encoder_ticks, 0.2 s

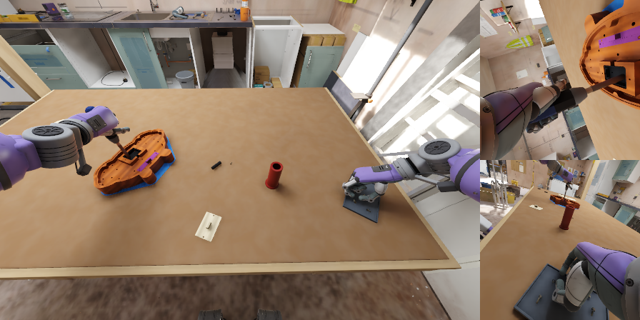R joints 87 72 -81 75 130 -67 -75, 423 -371 771, -27 12 -96, 43 90 0, 3, tips 17 34 106, 18 60 107, 6 43 74, -10 40 66. L joints 128 76 -123 106 -10 -40 31, 609 451 935, 60 72 -34, -77 64 1, 0, tips 65 -96 79, 22 -41 83, 5 -37 76, -11 -30 62. Torso joints 380. Base. Head 0 50. Camera 179 0 1254, 64 0 -77, 0 -100 0
3034,2867,1124,2903,3526,1291,1200,3,17,34,106,18,60,107,6,43,74,-10,40,66,3501,2911,654,3253,1939,1591,2402,0,65,-96,79,22,-41,83,5,-37,76,-11,-30,62,380,0,0,2048,2048,2616

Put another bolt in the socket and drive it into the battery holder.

3018,2872,1123,2911,3533,1316,1202,3,17,34,106,18,60,107,6,43,74,-10,40,66,3504,2912,654,3254,1946,1592,2398,0,64,-96,80,22,-40,79,5,-38,71,-11,-33,57,380,0,0,2048,2048,2616
